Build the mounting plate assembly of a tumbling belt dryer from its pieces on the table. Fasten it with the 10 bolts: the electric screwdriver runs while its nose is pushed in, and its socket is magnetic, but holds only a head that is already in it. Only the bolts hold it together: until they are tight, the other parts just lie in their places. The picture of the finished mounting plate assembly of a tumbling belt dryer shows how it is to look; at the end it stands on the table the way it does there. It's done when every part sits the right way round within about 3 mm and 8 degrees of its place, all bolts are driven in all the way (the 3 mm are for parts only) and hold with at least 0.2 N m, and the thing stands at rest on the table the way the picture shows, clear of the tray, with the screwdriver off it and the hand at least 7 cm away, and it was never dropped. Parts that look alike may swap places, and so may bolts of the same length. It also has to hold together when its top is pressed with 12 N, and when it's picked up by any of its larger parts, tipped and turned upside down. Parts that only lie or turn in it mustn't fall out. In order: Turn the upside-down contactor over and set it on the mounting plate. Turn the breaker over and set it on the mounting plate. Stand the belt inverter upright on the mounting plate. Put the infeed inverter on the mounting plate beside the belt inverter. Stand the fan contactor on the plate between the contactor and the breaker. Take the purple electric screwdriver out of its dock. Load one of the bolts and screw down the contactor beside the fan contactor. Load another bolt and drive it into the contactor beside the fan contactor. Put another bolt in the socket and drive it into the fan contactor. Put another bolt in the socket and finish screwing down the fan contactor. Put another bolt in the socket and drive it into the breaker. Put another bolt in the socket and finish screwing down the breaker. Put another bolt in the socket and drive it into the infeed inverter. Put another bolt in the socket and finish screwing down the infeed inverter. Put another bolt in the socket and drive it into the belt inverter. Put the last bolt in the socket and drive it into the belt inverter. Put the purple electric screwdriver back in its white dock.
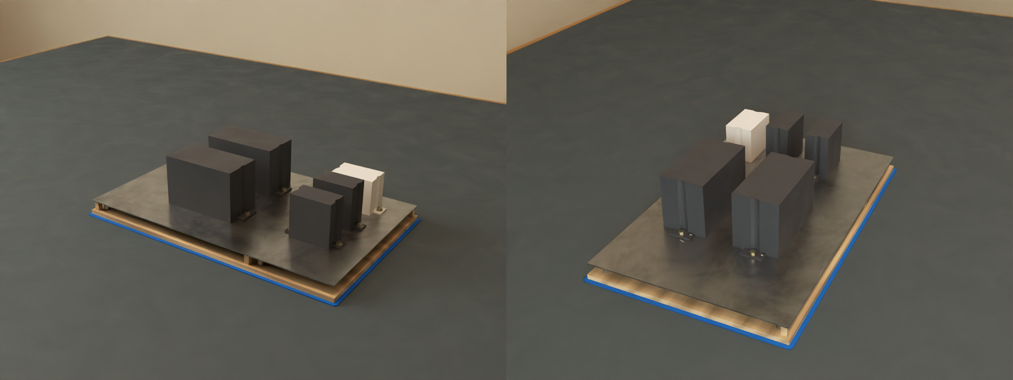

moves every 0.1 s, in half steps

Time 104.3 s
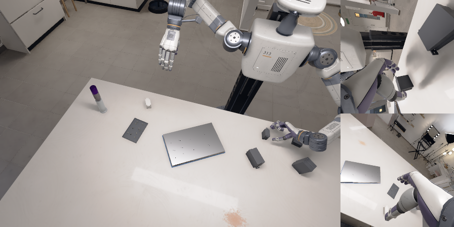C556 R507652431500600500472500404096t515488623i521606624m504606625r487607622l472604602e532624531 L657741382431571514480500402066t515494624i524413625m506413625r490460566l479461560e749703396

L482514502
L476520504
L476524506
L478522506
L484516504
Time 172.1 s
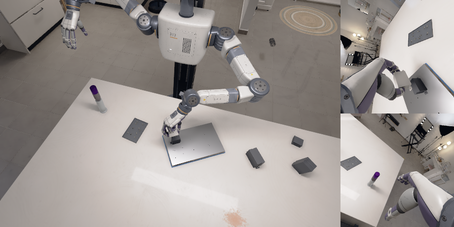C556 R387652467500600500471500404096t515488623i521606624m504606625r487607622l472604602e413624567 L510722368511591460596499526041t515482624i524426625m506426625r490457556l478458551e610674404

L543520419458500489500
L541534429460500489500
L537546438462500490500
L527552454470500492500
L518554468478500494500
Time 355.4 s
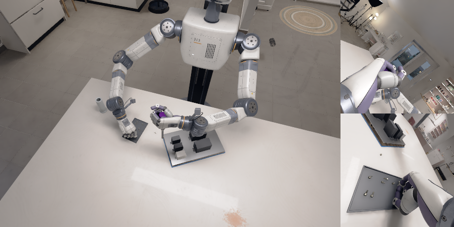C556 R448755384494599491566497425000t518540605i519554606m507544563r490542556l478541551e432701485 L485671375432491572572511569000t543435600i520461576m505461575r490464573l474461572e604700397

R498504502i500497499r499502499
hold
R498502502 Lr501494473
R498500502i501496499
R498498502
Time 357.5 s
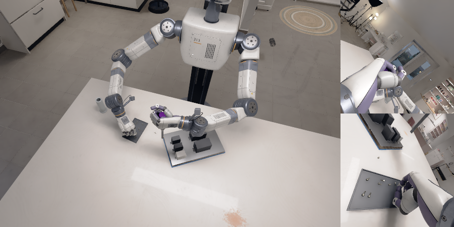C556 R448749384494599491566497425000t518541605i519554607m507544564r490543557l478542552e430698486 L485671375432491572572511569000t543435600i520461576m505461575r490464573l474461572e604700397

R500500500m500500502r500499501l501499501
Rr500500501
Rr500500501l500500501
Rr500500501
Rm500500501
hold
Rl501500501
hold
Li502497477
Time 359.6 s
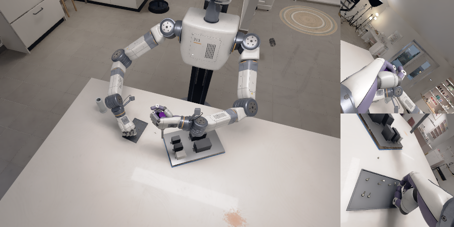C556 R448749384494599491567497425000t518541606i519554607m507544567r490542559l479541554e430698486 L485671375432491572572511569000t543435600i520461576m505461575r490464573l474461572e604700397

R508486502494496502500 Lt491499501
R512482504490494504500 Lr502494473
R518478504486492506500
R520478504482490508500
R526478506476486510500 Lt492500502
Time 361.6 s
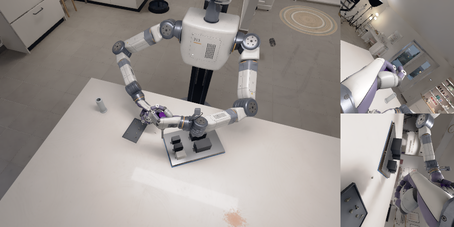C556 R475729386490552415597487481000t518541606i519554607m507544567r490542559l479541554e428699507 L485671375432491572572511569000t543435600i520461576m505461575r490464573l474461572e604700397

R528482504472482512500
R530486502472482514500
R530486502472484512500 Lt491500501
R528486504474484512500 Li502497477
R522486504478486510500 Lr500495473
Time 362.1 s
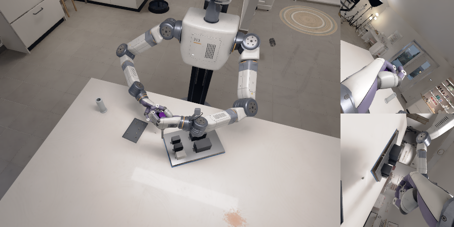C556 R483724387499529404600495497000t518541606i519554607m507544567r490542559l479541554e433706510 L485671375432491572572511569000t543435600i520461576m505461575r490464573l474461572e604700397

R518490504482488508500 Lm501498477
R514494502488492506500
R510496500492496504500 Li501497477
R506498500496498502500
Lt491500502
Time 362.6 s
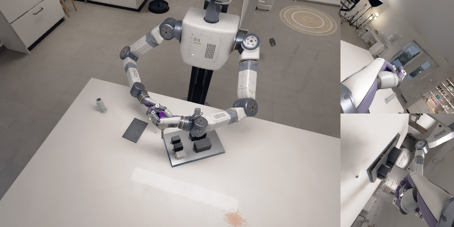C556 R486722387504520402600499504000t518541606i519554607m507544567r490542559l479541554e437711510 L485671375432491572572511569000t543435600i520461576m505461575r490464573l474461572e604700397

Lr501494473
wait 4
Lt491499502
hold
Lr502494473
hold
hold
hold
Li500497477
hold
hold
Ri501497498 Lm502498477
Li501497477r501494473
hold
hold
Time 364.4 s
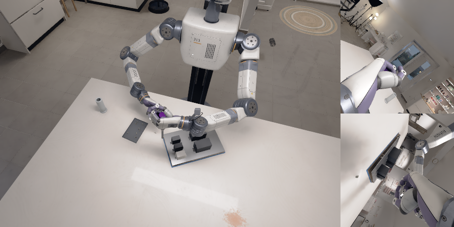C556 R486722387504520402600499504000t518541606i519554607m507544567r490542559l479541554e437711510 L485671375432491572572511569000t543434600i520461576m505461575r490464573l474461572e604700397

Lt491500501
hold
hold
hold
hold
Lt491500503
hold
hold
Li502497477
Lt491500502
Lr500494473
Li501497477
hold
hold
hold
hold
Lm501498477r501494473
hold
Lt491500501
hold
hold
hold
Lt492500502
hold
hold
Lt492500503
hold
Lr502494473
Lt491500502i500497477
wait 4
Li501497477
Lr501494473
R502500498500498502500
R508502494500494502500
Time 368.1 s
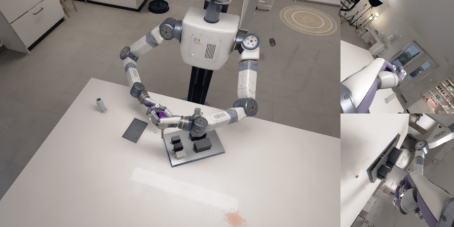C556 R487722387505520402600500505000t518541606i519554607m507544567r490542559l479541554e437711510 L485671375432491572572511569000t543435600i520461576m505461575r490464573l474461572e604700397

R516504486500488500500e506508474
R524508478502484500500
R530508470502480502500
R534510466502478502500t501501500 Lt491499501
R536510464504476502500
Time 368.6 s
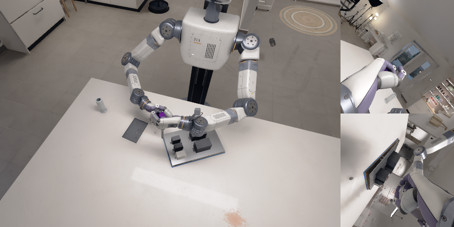C556 R494725380520521404598501521000t518541606i519554607m507544567r490542559l479541554e440715500 L485671375432491572572511569000t543434600i520461576m505461575r490464573l474461572e604700397

R538510462504474502500 Lm502498477
R536510466504476502500 Li502497477
R534508472502478500500
R526504480502484500500
R518502488502490500500 Lt491500502
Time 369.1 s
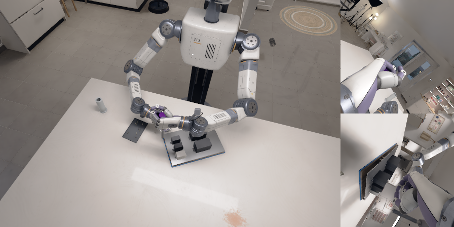C556 R503727373537523410592501539000t519541606i519554607m507544567r490542559l479541554e446718485 L485671375432491572572511569000t543434599i520461576m506461575r490464573l474461572e604700397

R510502494 Li501497477
Lr500494473
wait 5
Lr501494473
hold
hold
Lm501498477
Li500497477
hold
hold
hold
hold
Li501497477
hold
Rt500502500
Lr502494473
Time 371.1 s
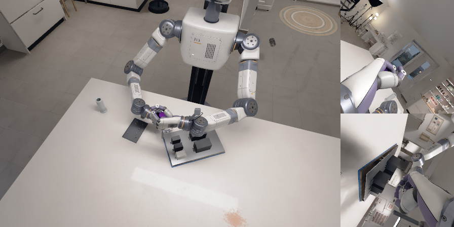C556 R504727373538524411592501540000t519541606i519554607m507544567r490542559l479541554e446718484 L485671375432491572572511569000t543434600i520461576m505461575r490464573l474461572e604700397

hold
R498500498t499502498i499499500
R496500494t499502498
R492500488i500499500
R502500504
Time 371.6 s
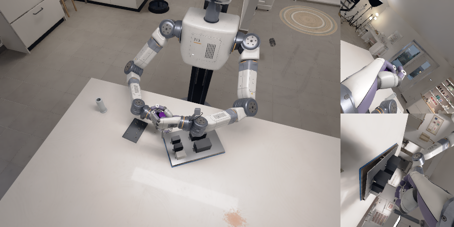C556 R503727372538524411592501540000t518542606i519553607m507544567r490542559l479541554e447718483 L485671375432491572572511569000t543434600i520461576m505461575r490464573l474461572e604700397

Li502497477r501494473
hold
hold
hold
hold
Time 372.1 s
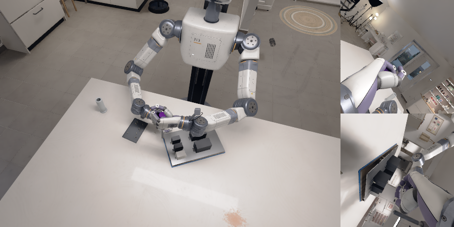C556 R504727373538524411592501540000t518542606i519553607m507544567r490542559l479541554e446718484 L485671375432491572572511569000t543434600i520461576m505461575r490464573l474461572e604700397

Li501497477
Lt491501502
hold
Lm502498477
hold
Lt491500503
hold
hold
Lr500494473
hold
Li500497477
hold
Lt491499501
hold
Lr501494473
hold
Li501497477
hold
hold
Lm501498477
hold
hold
hold
Lr502494473
Li502497477
hold
hold
hold
hold
Lr501494473
Li501497477
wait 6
Lt492500501
Li500497477
hold
hold
Lt492500502m502498477r500494473
hold
hold
Lt492500503i501497477
hold
Lr501494473
hold
hold
hold
hold
hold
Lt491499501i502497477
hold
hold
hold
hold
Lr502494473
Li501497477
Lm501498477
hold
Lr501494473
hold
hold
hold
Li500497477
hold
hold
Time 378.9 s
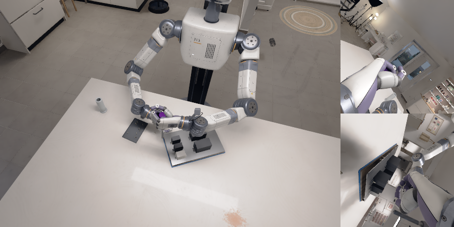C556 R504727373538524411592501540000t518542606i519553607m507544567r490542559l479541554e446718484 L485671375432491572572511569000t543434599i520461575m505461575r490464573l474461572e604700397

Lt491500501
hold
hold
Li501497477
hold
hold
Lr500494473
hold
Lt492500503
hold
hold
Lr501494473
Lt491500502
Li502497477
hold
hold
hold
Lt491500501
hold
Li501496477
hold
hold
hold
hold
hold
hold
Lt492500503m502498477
Lr502494473
Li500496477
hold
hold
Lr501494473
Lt491499501
Li501497477
hold
hold
hold
hold
hold
Lm501498477
hold
Li502497477
Lt491500501
Lr500494473
hold
hold
Li501496477
Lt492500502
Lr501494473
hold
hold
hold
hold
hold
Lt492500503
hold
Li500496477
hold
hold
hold
Lt491500501
Li501496477
hold
hold
hold
hold
Lt492500502
Li502496477
hold
Lr502494473
hold
hold
Lr501494473
Li501496477
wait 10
Lr500494473
Li500496477
hold
hold
hold
Lr501494473
Li501496477
hold
hold
hold
hold
hold
hold
Li502496477
hold
hold
hold
hold
hold
hold
Li501496477
hold
Lm502498477
hold
Lt491499503r502494473
hold
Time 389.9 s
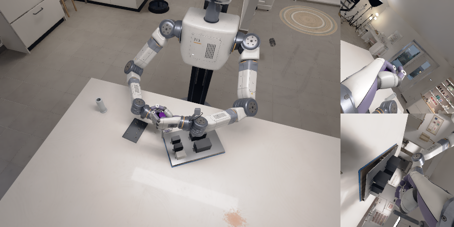C556 R504727373538524411592501540000t518542606i519553607m507544567r490542559l479541554e446718484 L485671375432491572572511569000t543435601i520461575m506461575r490464573l475461572e604700397

hold
Lt491499501r501494473
hold
Lt491499500
hold
Li500496477
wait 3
Lm501498477
Li501496477
hold
Lr500494473
hold
hold
R500500502504504500500t500499500i500501500m499500502r500500502l500499501 L510498502
R498502504508508498500t500495501i499505501m499501503r500500503l500500502 L524498504r501494473
R494504506516516496500t500492501i499507501m500499507r500499506l500500502 L548498509
R492506508524524494500i499506501l500500502 L568498515i502496477
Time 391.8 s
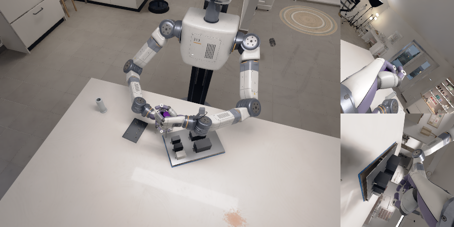C556 R503728373531531410595496532000t518536606i518558608m506544572r490541564l478540556e445717485 L492671376431491572571511569000t543434600i520461575m505462575r490464573l475461572e609701397

R492506510532530490500t500496500m500499504r500499503 L584498515498500498500
R492508510536534490500l500500502 L592496515
R490508510538538490500 L594496513l503498473e590500517
R490510510538538490500 L592496511
R490508512540538489500l500499501 L586498513500502498500
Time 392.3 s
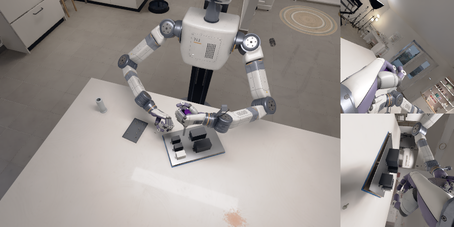C556 R499732376508557418599483498003t518534606i518560608m506543574r490540566l478540558e438709488 L515670379431492572571511570000t543434600i520462575m505462575r490464573l475461572e630703401

R488508510540538489500 L578498515
R486508508540540489500 L560498513i501496477
R486510508540540489500l501500501 L542498509
R484512508538542486500 L520500504
R484514508534544486500 Lt492500501
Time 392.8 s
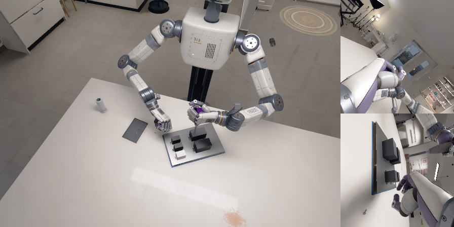C556 R495735379491582443589480458004t518533606i518560608m506543574r490540566l479539560e438709486 L526670381431492572571510569000t543434600i520462575m505462575r490464573l475461572e642703406

R484512508528546486500 L500498500
R486512508524548486500 Ll503499473
R486512508520550486500 L500498500498500498500
R486514510516552486500 Lt492501502
R484514508514552486500 Ll502499473
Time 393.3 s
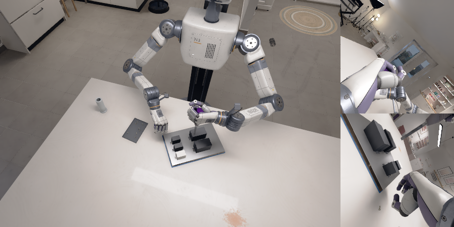C556 R491739382482592465560482422004t518533606i518560608m506543574r490540566l479539560e444717486 L526670381431492572572510569000t542434599i520462575m505462575r490464573l475461572e642703406

R484514508512554486500 Lt492501503i500496477
R486514508512554486500
R486514510514554486500
R484514510514554486500
R484514510514552486500
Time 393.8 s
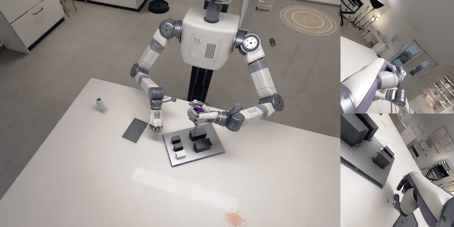C556 R486743385483597485515488402004t518533606i518560608m506543574r490540566l479539560e455725486 L526670381431493572572510569000t543435600i520462575m505462575r490464573l474461572e642703406

R484516508514550486500
R484518508512546488500 Lt492500502i501496477
R488518508510538492500 Ll503498473
R492518506508528494500
R494516504504518496500
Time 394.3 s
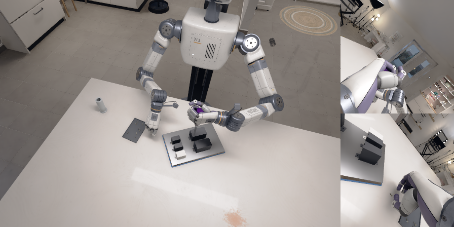C556 R483748387489599499481497402004t518533606i518560608m506543574r490540566l479539560e463730483 L526670381431493572572510569000t543435600i520462575m505462575r490464573l475461572e642703406

R496514502502510498500
hold
R500502500
Li502496477r502494473
hold
hold
Lr501494473
hold
Lt492499502
Li501496478
hold
hold
Ll502499473
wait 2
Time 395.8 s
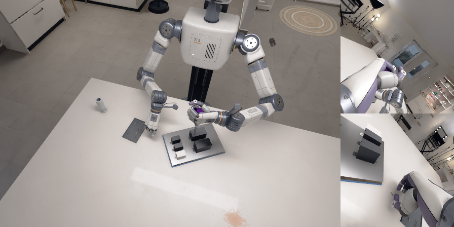C556 R483749387490599500479497402004t518533606i518560608m506543574r490540566l479539560e464730484 L526670381431493572572510569000t543435601i520462575m505462575r490464573l474461572e642703406

Lr500494473
Lt492499501i500496478
hold
Rt500497500i500503500
R502506500500498500500 L492498500t492499500
R502514500 L480498496l503498473e486496490
R500522500502496500500 L456500491r501494473
R500526498500496500500 L434502487i501496478
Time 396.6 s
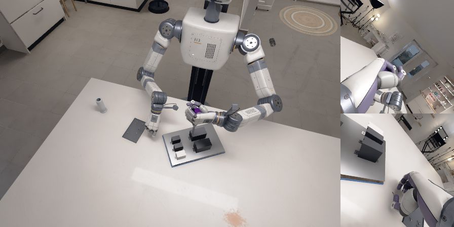C556 R483751387489599500480498402008t518531606i518563608m506543574r490540566l479539560e464731484 L522670380431492572572510569000t542434599i520462575m505462575r490464573l475461572e638703404

R500524498 L418502485t492500502e430494471
R500522500500498500500 L412500483
R500516500 L408498485
R500510500 L408498485t492501502e418488479
R502510502 L410500487
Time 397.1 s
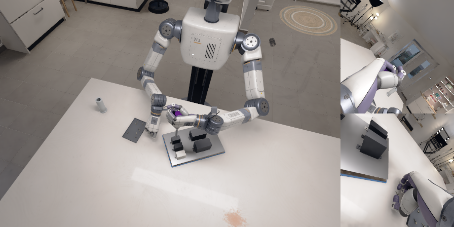C556 R483755387489599500482498402008t518530606i518563607m506543574r490540566l479539560e464731486 L500671376432492573572510568000t542434599i520462575m505462575r490464573l475461572e618702398

Ri499501501 L416500487i502496478
L434502489e440486491
Rt500500501 L454500491
L478500494
L492498498t492500503
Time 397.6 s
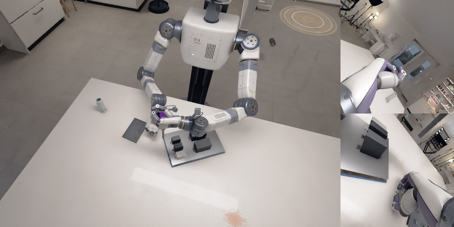C556 R483756387489599499482497402008t517531606i518563607m506543574r490540566l479539560e464731486 L485671374432493573572510569000t542435599i520462575m505462575r490464573l475461572e604700397

Li501496478
hold
Ri499501502
hold
Rt501501501i500501501
Rt500503500i500498500m500500499l500500499
Rt501505499i501496499m500500497r500500497l500500497 Lt491500501
Rt501506498i501494498 Ll502499473
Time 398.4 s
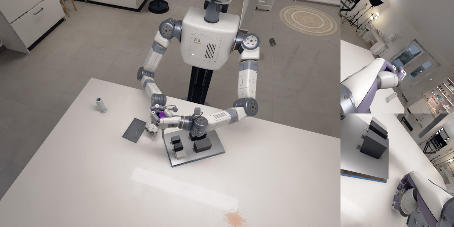C556 R483756387489599499482497402006t517532606i518562607m506543573r490540565l479540559e464731486 L485671374431493572572510569000t543435601i520462575m505462575r490464573l475461572e604699397

R500508500t501505498m500500497r500500497l501500497 Li500496478
Rt501504499m500500497r500500497l501501498
Ri500497500m500500497l501501498 Lt492500501
Rt500502500m500500497r500500497l500500498
Ri500497500m500500497l500500498
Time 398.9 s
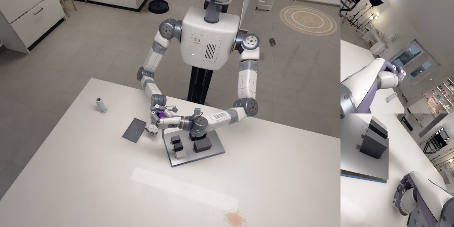C556 R483756386489599499482497402000t518538604i519558605m506543568r490540560l479540555e464731486 L485671374431493572572510569000t542434599i520462575m505462575r490464573l474461572e604699397

Rt500502500i501496500m500500497r500501497l500500498 Lt493500502i501496478
R500506504m500500497l500501498
Rt500502499i500497500r500501498l500501498 Lt493500503l503498473
Rt499496502i499502502m500500509r500499508l501499507
Ri499502503
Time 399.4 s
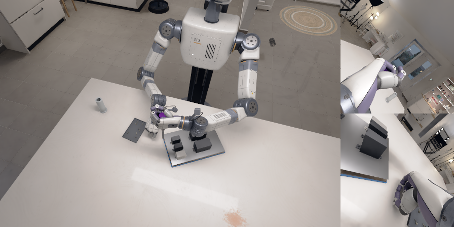C556 R483756387489599499482497402000t518540604i519556605m507543566r490540559l479540553e464731486 L485671374431493572572510569000t542435600i520462575m505462575r490464573l475461572e604699397

Rt499497502i499503503l500499506
Rt500501500i500501501
Rt500504499i500498500m500500498r500501498l500500498
Rt501505498i501496499m500500497r500500497 Li502496478
Rm500500497r500500497l501500497
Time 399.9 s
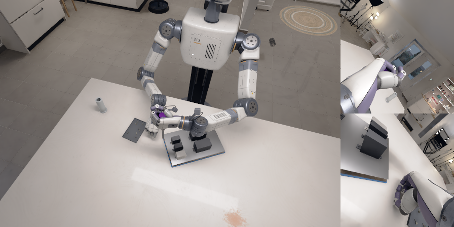C556 R483756387489599499482497402000t518541604i519556605m507543572r490540564l479539558e464731486 L485671374431493572572510569000t543435601i520462575m505462575r490464573l475461572e604699397

R502506502t500503499m500500497r500500497l501500498 Lt492499501
Rm500500497r500500497l500500498
Rm500500497r500500497l500500498
Ri500496499m500500497r500500497l500500498 Li501496478
Rm500500497l500501498 Lt492499500
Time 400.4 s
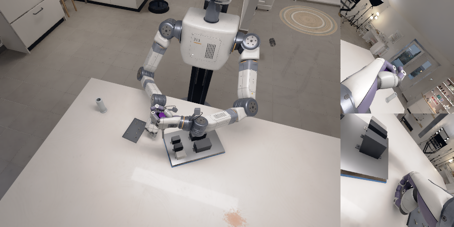C556 R483756386489599499482497402000t518542604i519555606m507543567r490540559l479540554e464731486 L485671374431493572572510569000t542435601i520462575m505462575r490464573l475461572e604699397

Rm500500497r500501498l500501498
R502506504m500500497r500501498l500501498
R502504504t501503499m500501498 Lt492500501
Rr499501499l500501499
R502502502m500501499l500501499 Lt492500502
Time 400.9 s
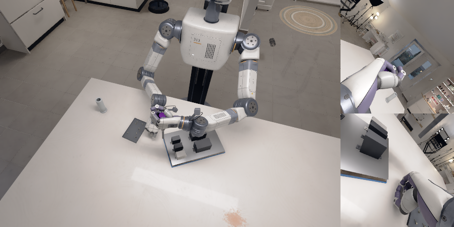C556 R483756387489599499482497402000t518542605i519555606m507544563r490541557l479541552e464731486 L485671374431493572572510569000t542434599i520462575m505462575r490464573l475461572e604699397

R500498502r500501499
R500496502i501495499r500502499 Lr502494473
R500494502t500504498
R500492500 Lt492500502
Rt500505498 Li500496478r501494473l502499473
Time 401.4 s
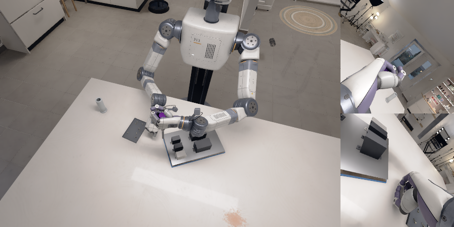C556 R483755387489599500482498402000t518541605i519554607m507545563r490543556l478542551e464731485 L485671374431493572572510569000t542434600i520462575m505462575r491464573l475461572e604699397

Ri501495497
Lt492500502
Rt500505497
hold
Lt492500502i501496478
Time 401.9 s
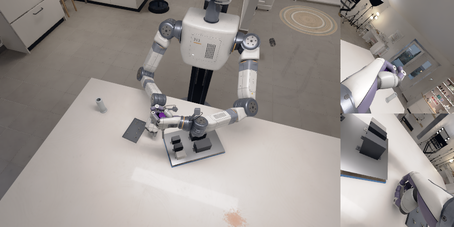C556 R483755387489599500482498402000t518542606i520554607m507545563r490543556l478542551e464731485 L485671374431493572572510569000t542435600i520462575m505462575r491464573l474461572e604699397

R500496500t500504498i500496498
R500488502t500503498
R500482500i500497498
R500480500t500502499m500500501r500500501l500500501 Lr500494473l503498473
R500482500m500500502r500499501
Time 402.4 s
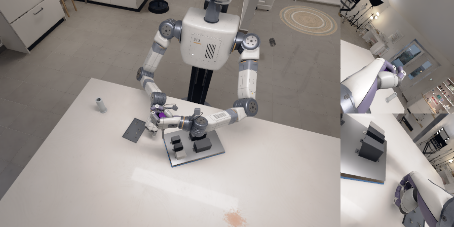C556 R483751387489599500482498402000t518541606i519554607m507545563r490543556l478542551e464731484 L485671374431493572572510569000t542435600i520462575m505462575r490464573l475461572e604699397

Ri500498499r500499502l500499501
Rm500500502l501499501
Rt500501499l501499501
Rr500500501 Li502496478
Rm500500501l500500501
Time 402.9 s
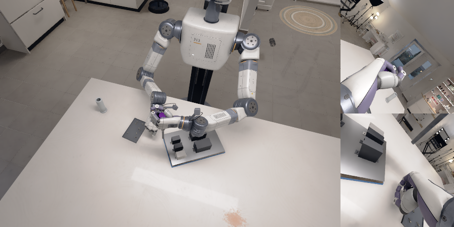C556 R483750387489599500482498402000t518541606i519554607m507545565r490542558l479541553e464730484 L485671374431493572572510569000t542435600i520462575m505462575r490464573l475461572e604699397

Rt500502499
Lr501494473
Rm500499501r500500501
Li501496478
hold
hold
hold
hold
Lt493499501
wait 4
Li500496478
Lt492500502
Ll502499473
hold
R500498500
R500496500 Li501496478
R500492500498498502500t500502500
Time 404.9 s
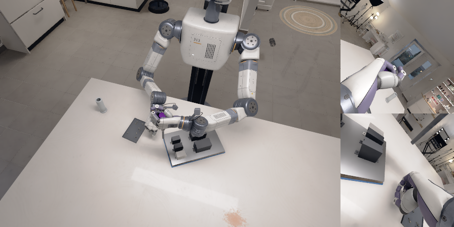C556 R483750387489599500482498402000t518541606i519554607m507544567r490542560l478541553e463730484 L485671374431493572572510569000t542435600i520462575m505462574r490464573l474461572e604699397

R502486502496494504500
R502482502496492508500
R502482502494488510500
R502480502490484514500 Ll503498473
R504482504488480518500t500501499
